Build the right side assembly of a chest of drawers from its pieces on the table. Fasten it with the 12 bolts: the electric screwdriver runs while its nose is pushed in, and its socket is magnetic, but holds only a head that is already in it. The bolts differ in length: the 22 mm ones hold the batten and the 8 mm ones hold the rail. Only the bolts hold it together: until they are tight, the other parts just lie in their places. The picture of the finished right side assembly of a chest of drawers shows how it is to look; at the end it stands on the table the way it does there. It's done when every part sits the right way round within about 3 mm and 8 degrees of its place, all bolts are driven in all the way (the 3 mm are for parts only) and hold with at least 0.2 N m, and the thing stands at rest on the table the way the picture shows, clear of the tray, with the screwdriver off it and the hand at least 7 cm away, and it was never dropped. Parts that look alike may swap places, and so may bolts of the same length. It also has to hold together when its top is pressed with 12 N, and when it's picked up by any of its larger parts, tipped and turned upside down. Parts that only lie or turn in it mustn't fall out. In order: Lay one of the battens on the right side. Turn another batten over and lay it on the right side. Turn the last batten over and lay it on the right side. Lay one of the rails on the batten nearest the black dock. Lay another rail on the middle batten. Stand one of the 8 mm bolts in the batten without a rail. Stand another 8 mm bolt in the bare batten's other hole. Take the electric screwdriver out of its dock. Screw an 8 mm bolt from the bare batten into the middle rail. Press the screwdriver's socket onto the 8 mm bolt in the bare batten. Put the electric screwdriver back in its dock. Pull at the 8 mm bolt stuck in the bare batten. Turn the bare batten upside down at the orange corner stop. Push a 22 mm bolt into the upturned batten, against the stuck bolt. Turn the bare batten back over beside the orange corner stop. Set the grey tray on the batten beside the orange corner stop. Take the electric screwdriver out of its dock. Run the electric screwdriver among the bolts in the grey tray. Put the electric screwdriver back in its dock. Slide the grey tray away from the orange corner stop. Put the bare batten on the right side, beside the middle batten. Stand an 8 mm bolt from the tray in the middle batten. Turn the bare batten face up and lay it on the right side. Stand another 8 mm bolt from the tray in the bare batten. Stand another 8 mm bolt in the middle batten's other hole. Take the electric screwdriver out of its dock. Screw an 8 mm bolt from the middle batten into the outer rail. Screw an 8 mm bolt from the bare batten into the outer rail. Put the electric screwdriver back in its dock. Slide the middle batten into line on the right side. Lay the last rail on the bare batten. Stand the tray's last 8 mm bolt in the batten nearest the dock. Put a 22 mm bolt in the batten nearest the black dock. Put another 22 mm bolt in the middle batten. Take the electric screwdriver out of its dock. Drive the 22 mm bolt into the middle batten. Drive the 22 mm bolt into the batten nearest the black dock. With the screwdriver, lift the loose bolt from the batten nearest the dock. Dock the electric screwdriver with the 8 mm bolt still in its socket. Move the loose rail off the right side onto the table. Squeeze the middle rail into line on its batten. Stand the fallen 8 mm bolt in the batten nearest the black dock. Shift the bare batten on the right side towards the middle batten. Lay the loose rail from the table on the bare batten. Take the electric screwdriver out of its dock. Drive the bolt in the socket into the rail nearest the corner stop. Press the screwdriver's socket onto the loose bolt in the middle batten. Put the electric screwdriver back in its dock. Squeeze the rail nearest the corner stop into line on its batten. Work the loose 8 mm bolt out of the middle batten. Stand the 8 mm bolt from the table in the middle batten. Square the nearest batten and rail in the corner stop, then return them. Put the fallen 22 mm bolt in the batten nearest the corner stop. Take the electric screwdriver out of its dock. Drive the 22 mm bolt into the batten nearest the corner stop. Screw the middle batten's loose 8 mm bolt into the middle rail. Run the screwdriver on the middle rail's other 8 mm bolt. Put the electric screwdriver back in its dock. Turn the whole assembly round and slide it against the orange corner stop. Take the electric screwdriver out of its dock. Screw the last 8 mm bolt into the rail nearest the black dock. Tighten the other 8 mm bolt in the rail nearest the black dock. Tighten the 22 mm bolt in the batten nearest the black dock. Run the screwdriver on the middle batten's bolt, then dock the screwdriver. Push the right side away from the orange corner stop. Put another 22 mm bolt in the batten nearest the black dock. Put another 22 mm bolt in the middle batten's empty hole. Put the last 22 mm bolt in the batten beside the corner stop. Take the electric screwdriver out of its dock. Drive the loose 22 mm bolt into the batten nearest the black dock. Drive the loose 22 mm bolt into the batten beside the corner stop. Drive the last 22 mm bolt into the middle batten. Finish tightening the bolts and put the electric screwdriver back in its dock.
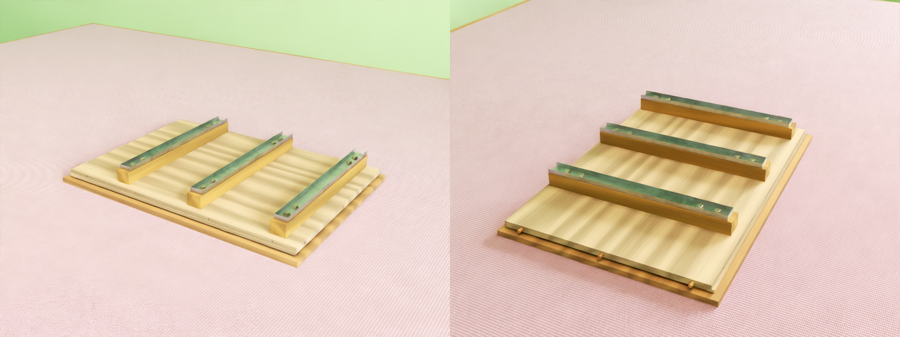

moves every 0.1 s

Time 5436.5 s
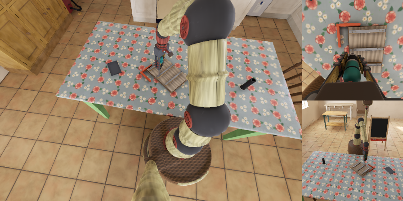C566 R516674399500600500574500568034e532544316

R502502498500498500500
R502500498500495500500
R502492498500494500500
R501478498
